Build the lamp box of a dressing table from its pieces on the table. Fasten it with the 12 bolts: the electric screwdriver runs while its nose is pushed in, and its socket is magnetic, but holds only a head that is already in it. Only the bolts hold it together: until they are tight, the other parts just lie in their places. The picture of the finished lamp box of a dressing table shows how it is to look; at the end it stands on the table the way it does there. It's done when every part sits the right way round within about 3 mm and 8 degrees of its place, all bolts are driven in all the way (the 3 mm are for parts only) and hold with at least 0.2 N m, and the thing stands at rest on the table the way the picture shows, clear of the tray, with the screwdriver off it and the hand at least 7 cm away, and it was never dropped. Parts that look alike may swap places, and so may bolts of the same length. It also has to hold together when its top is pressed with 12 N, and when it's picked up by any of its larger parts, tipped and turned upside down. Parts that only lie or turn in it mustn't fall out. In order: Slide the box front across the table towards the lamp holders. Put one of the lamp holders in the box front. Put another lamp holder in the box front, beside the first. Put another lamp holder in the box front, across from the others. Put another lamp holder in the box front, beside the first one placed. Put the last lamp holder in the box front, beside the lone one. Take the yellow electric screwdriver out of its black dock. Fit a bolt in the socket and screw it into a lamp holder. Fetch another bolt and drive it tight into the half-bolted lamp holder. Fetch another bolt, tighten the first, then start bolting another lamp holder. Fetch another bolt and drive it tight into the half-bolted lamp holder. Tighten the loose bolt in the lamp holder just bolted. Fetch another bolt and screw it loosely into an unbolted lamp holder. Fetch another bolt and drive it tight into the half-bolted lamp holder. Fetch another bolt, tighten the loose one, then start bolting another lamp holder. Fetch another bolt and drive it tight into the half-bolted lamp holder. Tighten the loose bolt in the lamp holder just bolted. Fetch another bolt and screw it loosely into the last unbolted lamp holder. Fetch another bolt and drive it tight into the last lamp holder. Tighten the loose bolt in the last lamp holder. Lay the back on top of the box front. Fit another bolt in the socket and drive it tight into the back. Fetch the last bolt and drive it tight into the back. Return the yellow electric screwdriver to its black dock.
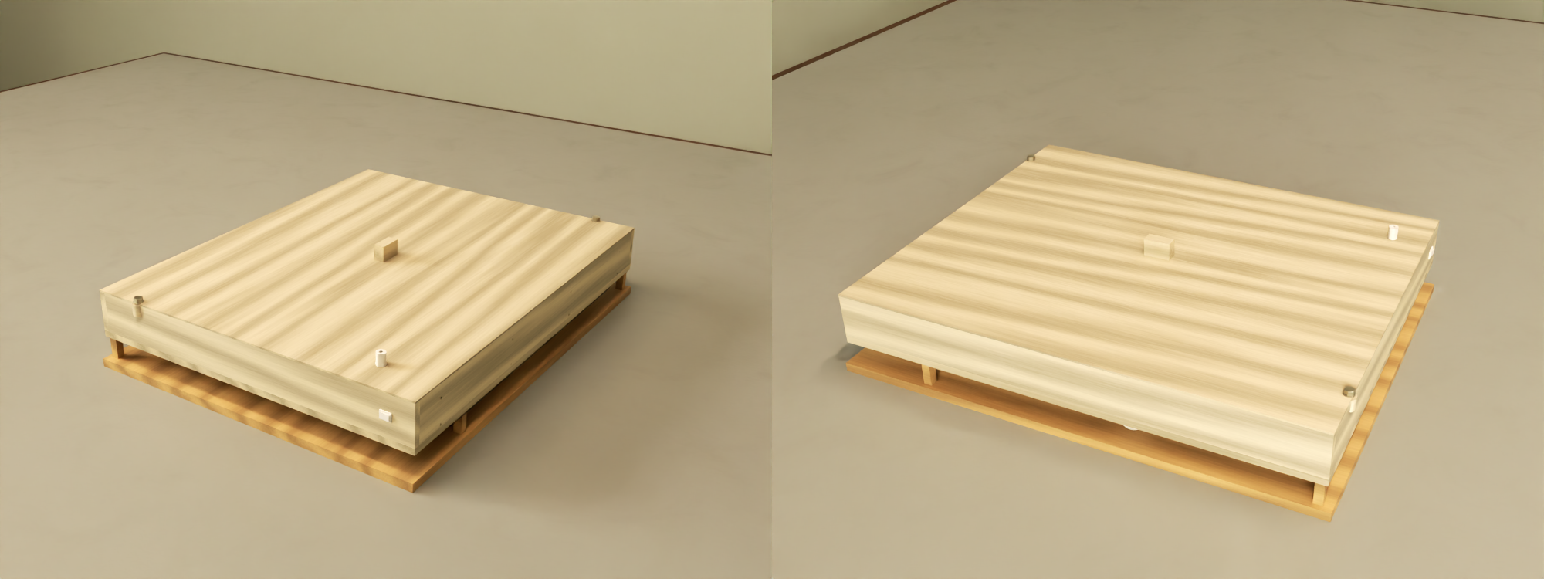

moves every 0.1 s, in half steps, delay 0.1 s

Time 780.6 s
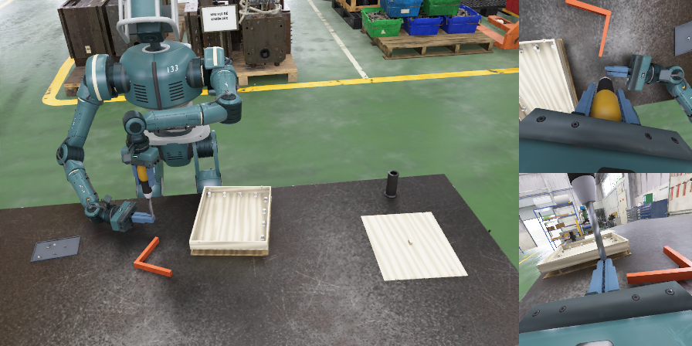C533 R403737558598501479479500402002e313714630 L404701557500600499406500535036e472653590

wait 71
R500502500500500500514
R500502500500500500508
hold
hold
hold
L500500500
hold
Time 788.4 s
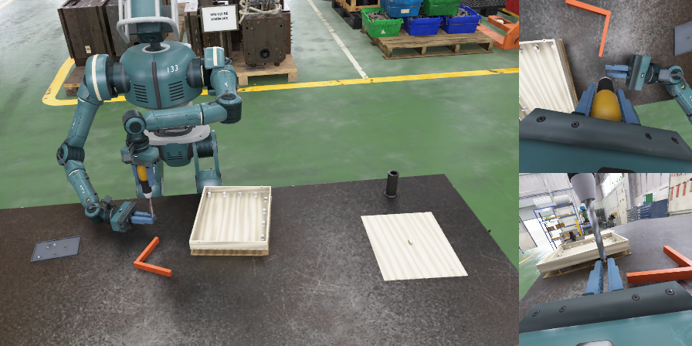C533 R403737558598501479479500402010e313714630 L404701557500600499406500535036e472652590

L499500502
hold
L498498499
R495500502 L501492498
R479496505501500503500 L503482499
R459494506505500507500 L513476498
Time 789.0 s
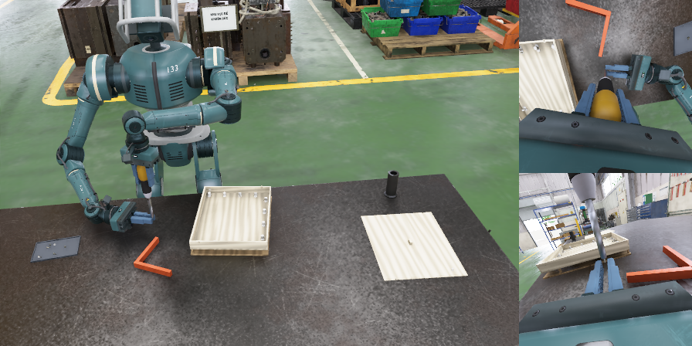C533 R402737558598502479479500402010e313714630 L405700557500600499406500535036e472652590

R434494502515500519500 L533478492
R414500496525502533500 L560486484
R404510486538504549500 L580494476
R397518481548510559500 L592498471
R389520476550516564500 L593498472
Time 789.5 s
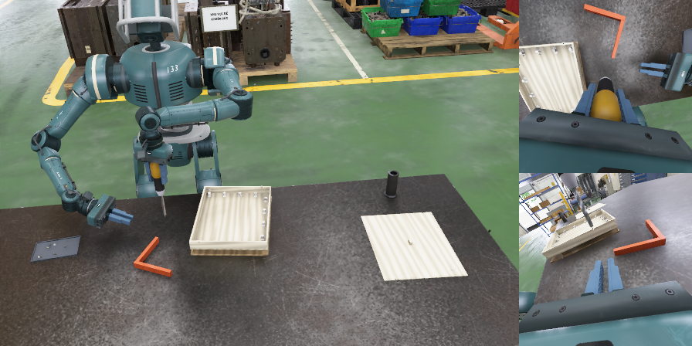C533 R382738556591536481474515405010e295699628 L419696553499600499406500535036e481651592

R383518478548520568500 L594498475
R381516474545526569500 L596498475
R381516474541530569500 L597498474
R382516475537532569500 L593498472
R386512477532534568500 L590500470
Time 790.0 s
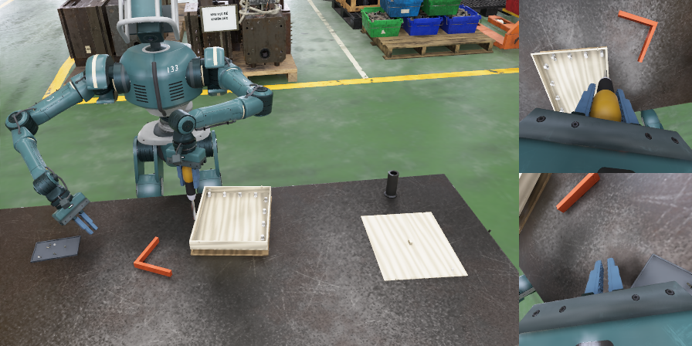C533 R350742549547588491440524424010e285673617 L445696546499600499406500535036e497651598

R393508481527532566500 L589502467
R411504485519526555500 L590504466
R446504492510518537500 L594502466
R477504497506510519500 L595500468
L594504470
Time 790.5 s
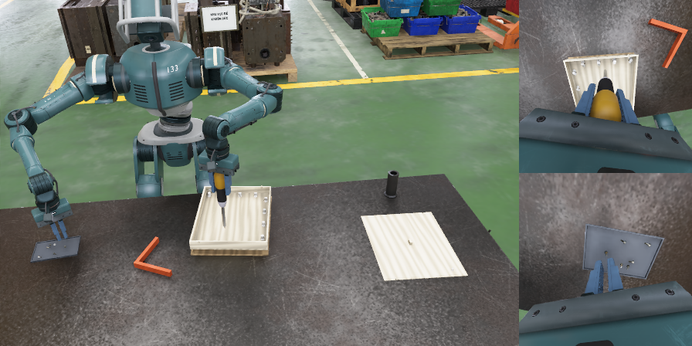C533 R328744545501600501417501444010e290668608 L470698537499600499406500535036e506651603

L584510474
R502500501 L561518482
L537522490
L514520494
L504514497
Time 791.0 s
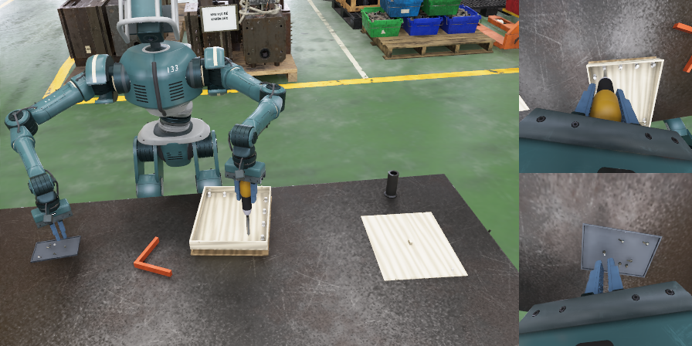C533 R327744545499600502417501445010e291668607 L487702532499600499406500535036e508652605

L498508499
hold
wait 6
R500500500
hold
hold
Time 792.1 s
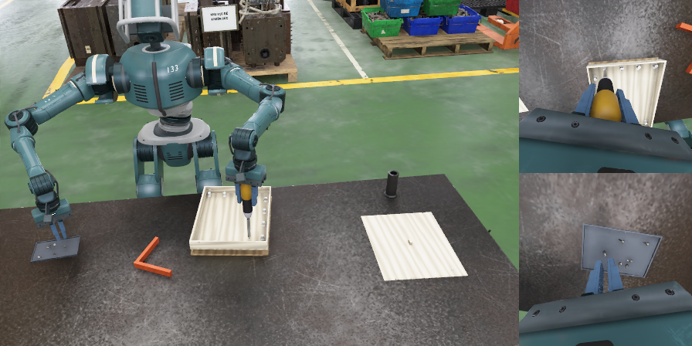C533 R328744545500600502417501445010e291668607 L487704532500600499406500535036e508653605

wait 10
L500500500
L501504498
L500506496
L498508495
L498508495
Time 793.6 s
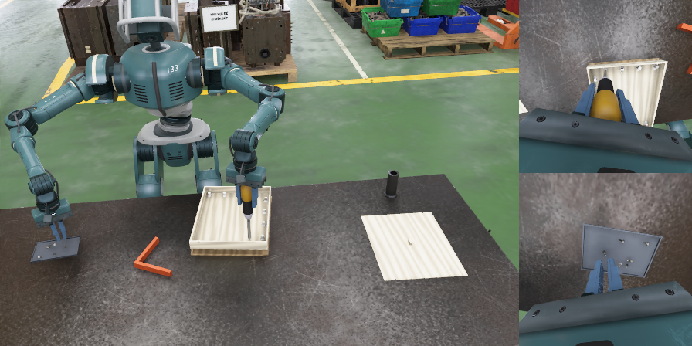C533 R328744545500600502417501445010e291668607 L487705531500600499406500534036e507654605

L500510496
L501508498
L502508501
L502508501
L503508499
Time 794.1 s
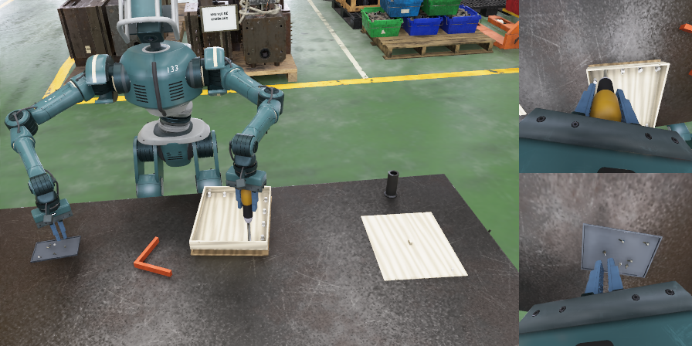C533 R328744545500600502417501445010e291668607 L487708530500600499406500535036e506655604

L501508498
L500506500
L498504499
L498502499
hold
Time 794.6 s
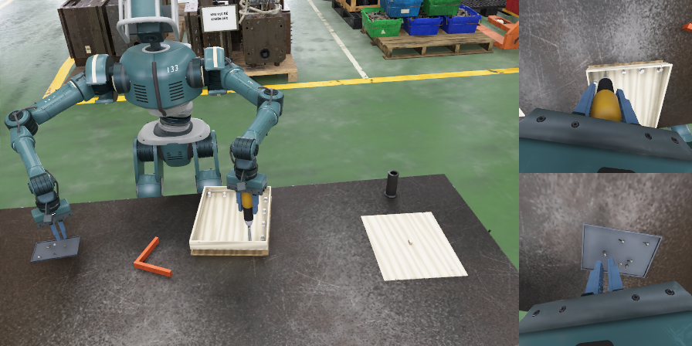C533 R328744545500600502417501445010e291668607 L487711530500600499406500534036e506656604

hold
L501498503
hold
hold
L498498499
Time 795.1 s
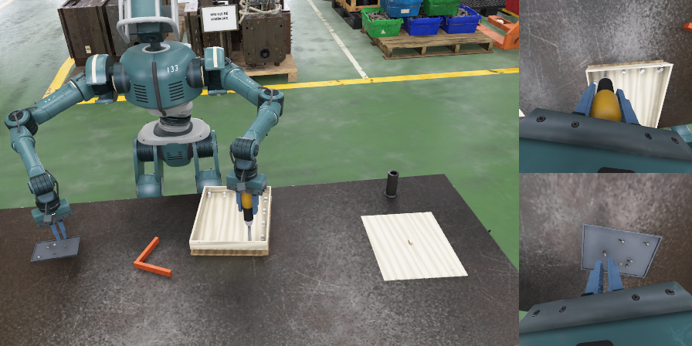C533 R328744545500600502417501445010e291668607 L487711530500600499406500535036e506656604

L497500501
L496500500
hold
hold
hold
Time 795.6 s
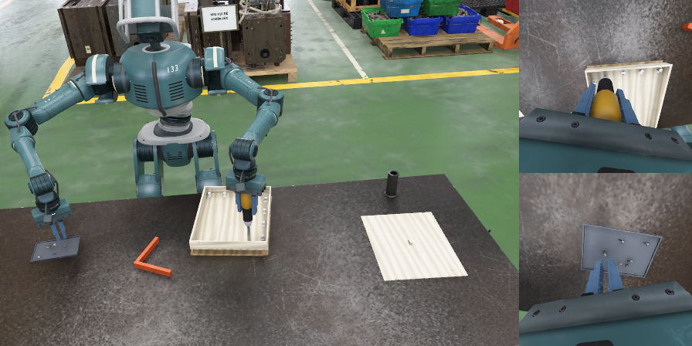C533 R328744545500600502417501445010e291668607 L487711530500600499406500534036e506656604

L503498499
hold
L504498502
hold
L499498502
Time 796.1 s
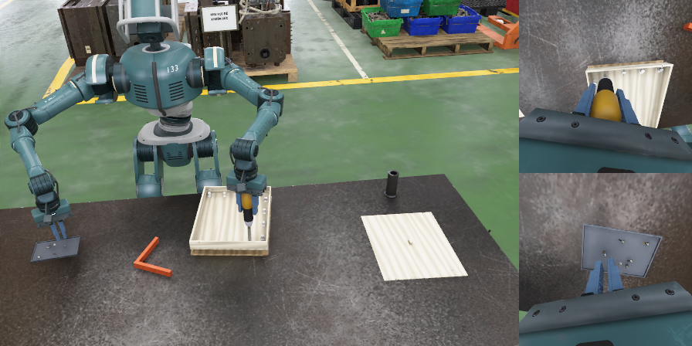C533 R328744545500600502417501445010e291668607 L487711530500600499406500535036e506656604

hold
L496498500
hold
L498498499
L501498498
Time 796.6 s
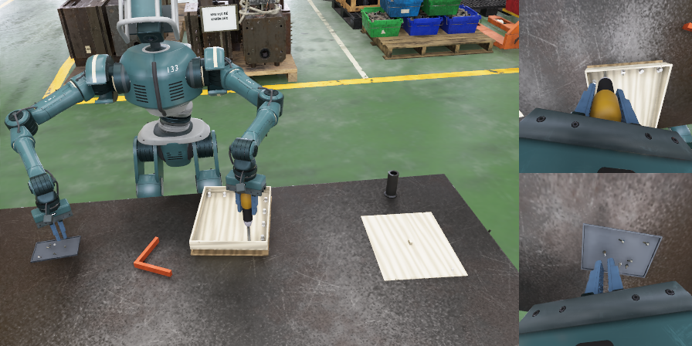C533 R328744545500600502417501445010e291668607 L487711530500600499406500534036e506656604

hold
hold
hold
L499500502
L501502503
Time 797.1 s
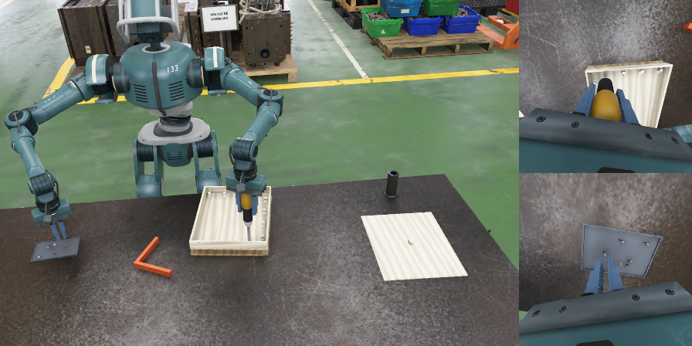C533 R328744545500600502417501445010e291668607 L487711530500600499406500535036e506656604

hold
L502502501
hold
hold
hold
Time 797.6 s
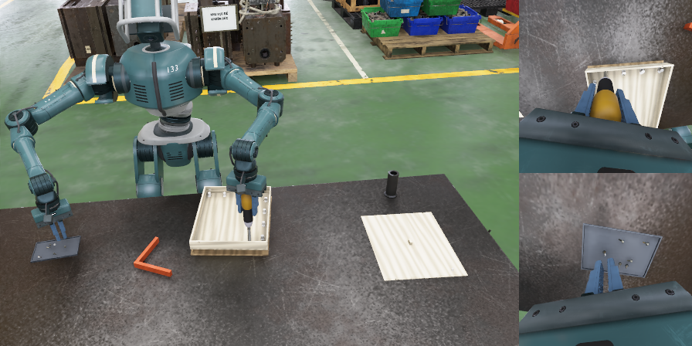C533 R328744545500600502417501445010e291668607 L487712530500600499406500535036e506657604

hold
hold
hold
hold
hold
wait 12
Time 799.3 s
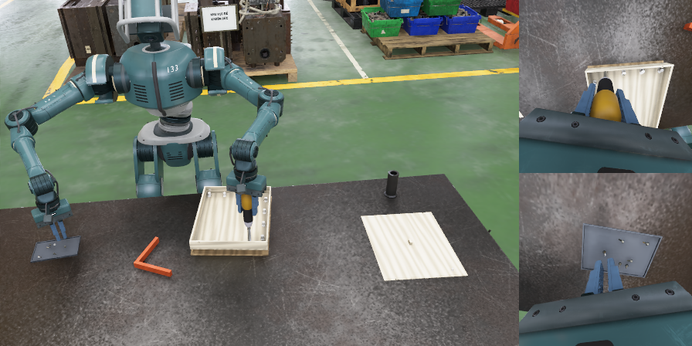C533 R328744545500600502417501445010e291668607 L487712530500600499406500534036e506657604

hold
hold
hold
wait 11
R500504500 L500500500
R499516502500502500500 L500502500
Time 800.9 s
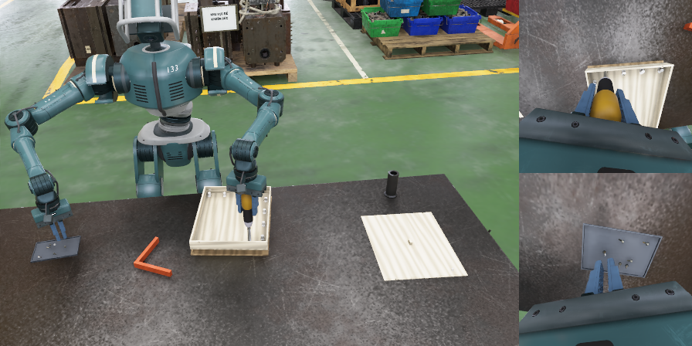C533 R328744545500600502417501445010e291668607 L487712530500600499406500534036e506657604

R498528504500504500500 L500506500
R498536504500506500500 L500510500
R501534503 L500514500
R500524500 L500514500
R501512498 L500514500
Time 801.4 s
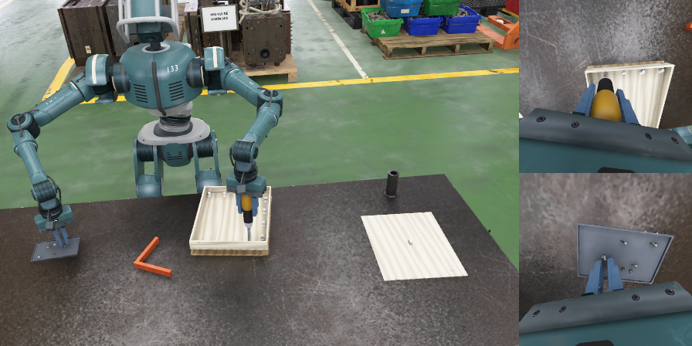C533 R327752546500600502415501448010e292671607 L487713530500600499406500534036e506657604

L500514500
R501504498500500500490
hold
hold
R504504502500500500500
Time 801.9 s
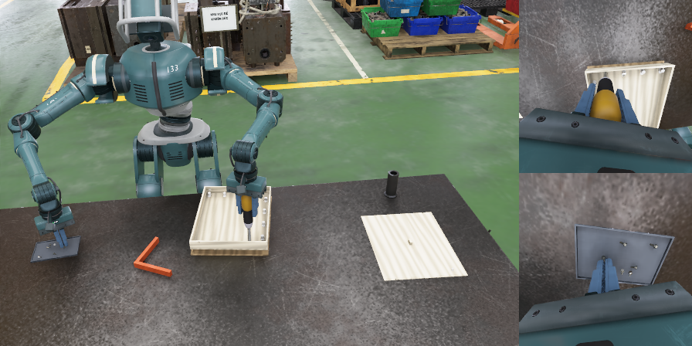C533 R327752545499600502415500448002e292672607 L487713530500600499406500534036e506657604

hold
hold
hold
hold
hold
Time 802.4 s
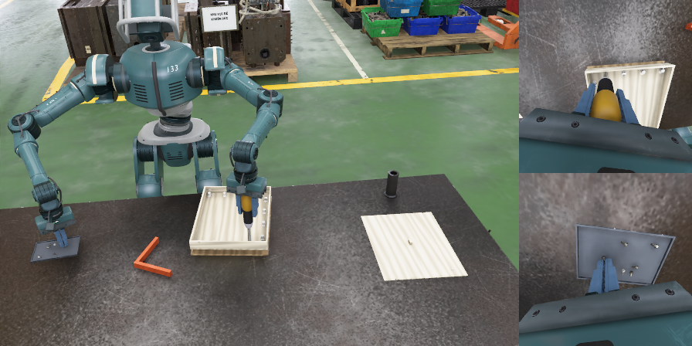C533 R327752545499600501415500448002e292672607 L487713530500600499406500534036e506657604

hold
hold
hold
hold
hold
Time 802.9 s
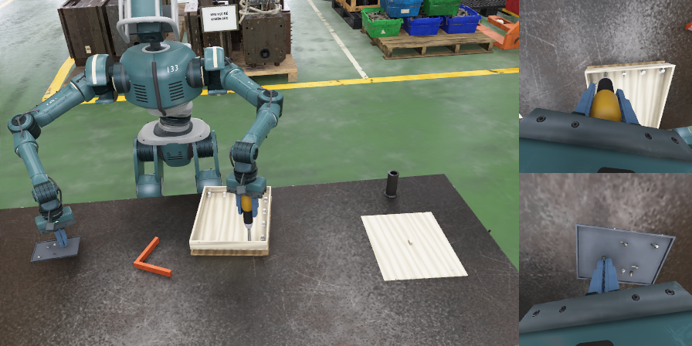C533 R327752545499600501415500448002e292672607 L487713530500600499406500534036e506657604

hold
hold
hold
hold
hold
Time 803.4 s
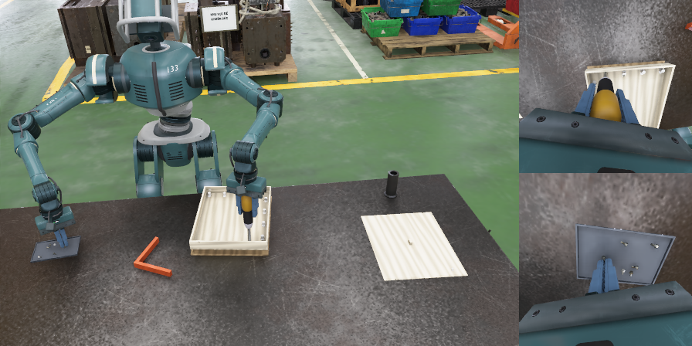C533 R327752545499600501415500448002e292672607 L487714530500600499406500534036e506657604

hold
hold
hold
hold
hold
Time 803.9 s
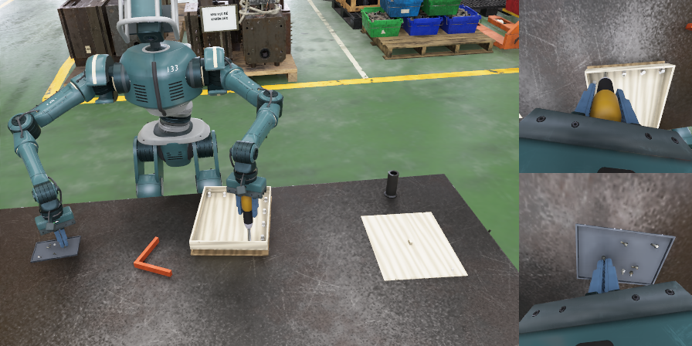C533 R327752545499600501415500448002e292672607 L487714530500600499406500534036e506658604

hold
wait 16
R500500500
R503480499 L500506500500498500500
R505458498 L500504500500496500500
R504460500 L501500503500496500500
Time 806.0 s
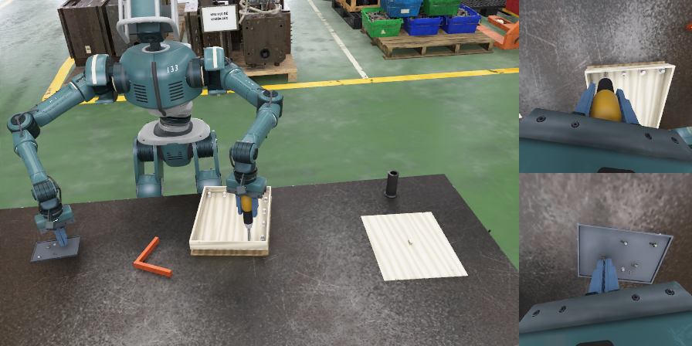C533 R328749545499600502415500448002e292671607 L487713530500600499406500533036e506657604

R500480500 L501496503500496500500
L500494500502496501500
L500490500
L500488500501498498500
hold
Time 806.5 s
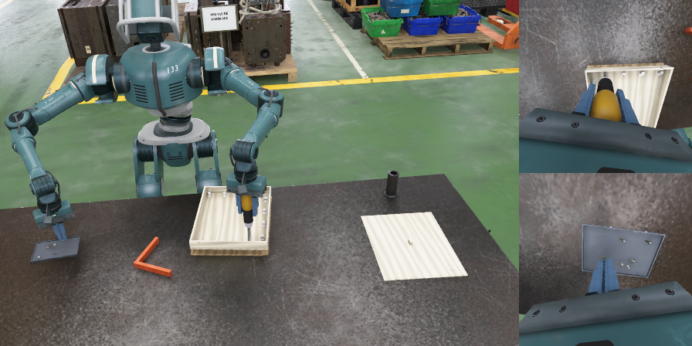C533 R328746545499600502415500448002e291669607 L487712530500600499405500531036e506657604

L500496500500500500500
hold
hold
hold
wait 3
L499492502
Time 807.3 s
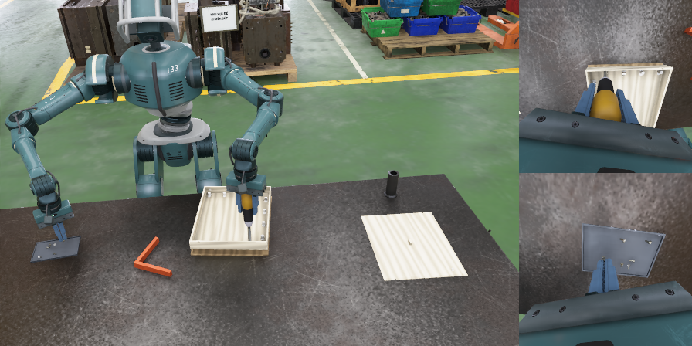C533 R328745545499600502415500448002e291669607 L487712530500600499405500530036e506657604

L499484502
L500484500
L501488503
L500494509500502500500
L502496517500506500500
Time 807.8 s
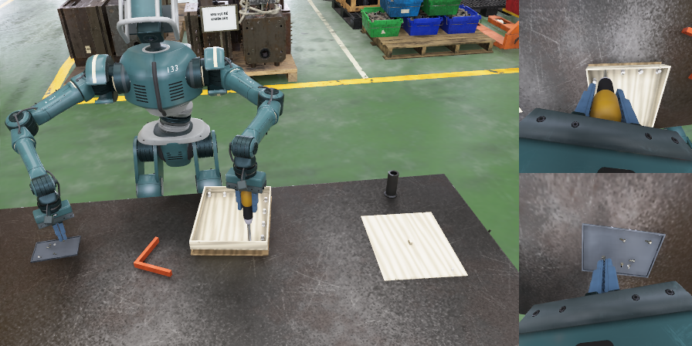C533 R328746545499600502415500448002e291669607 L487709531500600499405500531036e507656604

L502498519500506500500
L502498519500504500500
hold
hold
hold
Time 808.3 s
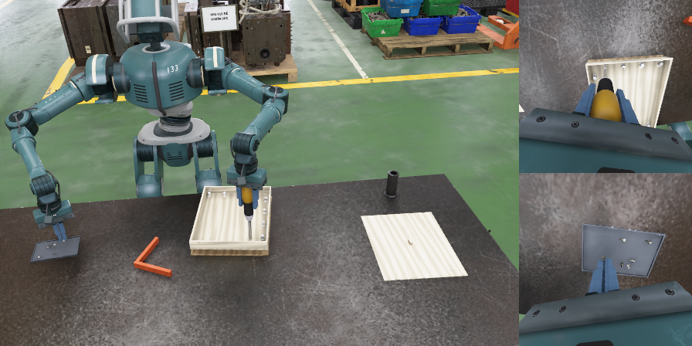C533 R328745545499600502415500448002e291669607 L488709534500600499406500534036e510656607

L499498502500502500500
hold
L500498500
hold
hold
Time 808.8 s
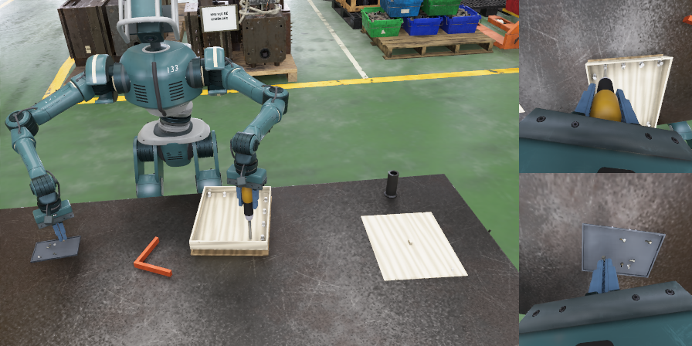C533 R328746545499600502415500448002e291669607 L487709534500600499406500535036e510656607

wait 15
L500502500
L500504500
L500506500
L499506502
L499506502
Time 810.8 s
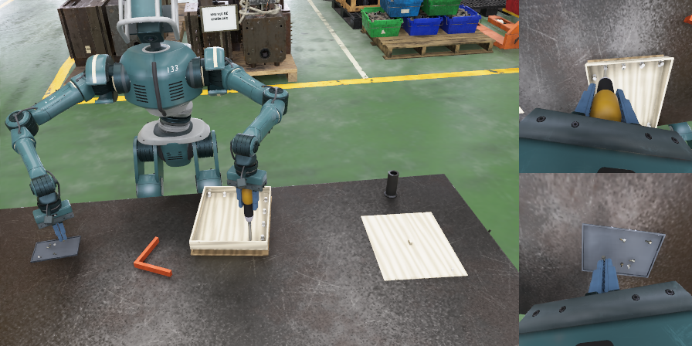C533 R328746545499600502415500448002e291669607 L487710534500600499406500535036e510656607

L500506500
L500506500
L499504502
hold
hold
